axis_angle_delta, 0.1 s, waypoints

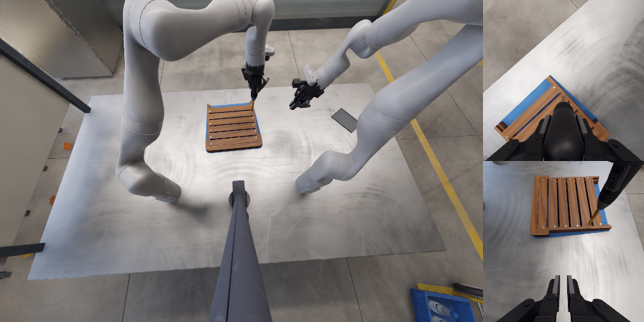R 402 -283 192, 0 43 -90, 100 0 0, 10. L 498 -103 217, 8 -7 -99, -65 -76 0, 36. Camera -104 -3 800, 36 -2 -93, -6 -100 0

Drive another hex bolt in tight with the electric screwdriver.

right position: 0.0 0.1 -0.1; gripper: 0.9
left position: 0.0 0.1 -0.7; rotation: -0.60 -0.80 -0.02 0.1; gripper: 2.4
